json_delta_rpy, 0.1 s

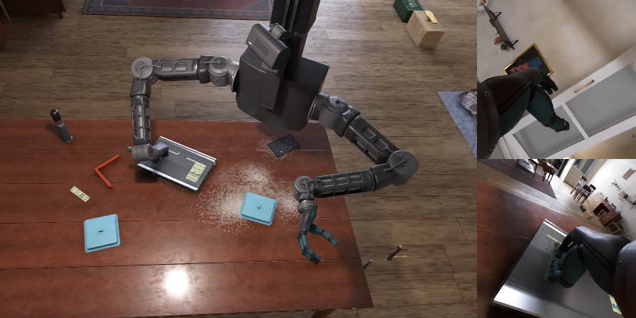R 312 -420 33, -6 -1 -100, -100 5 6, 4, tips 19 33 105, 19 59 107, 6 45 63, -10 43 56. L 577 389 374, 42 91 0, -91 42 0, 75, tips 15 -2 125, 21 -92 126, 4 -92 125, -12 -92 122. Base. Camera 1116 244 1419, -57 -19 -80, -42 91 8

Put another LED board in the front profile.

{"right": {"position": {"x": 0.3, "y": 0.0, "z": 1.6}, "grip": 0.07, "thumb": {"thumb_x": -0.5, "thumb_y": -1.5, "thumb_z": 0.6}, "index": {"index_x": -0.5, "index_y": 1.2, "index_z": 0.1}, "ring": {"ring_x": 0.0, "ring_y": -0.2, "ring_z": 1.1}}}
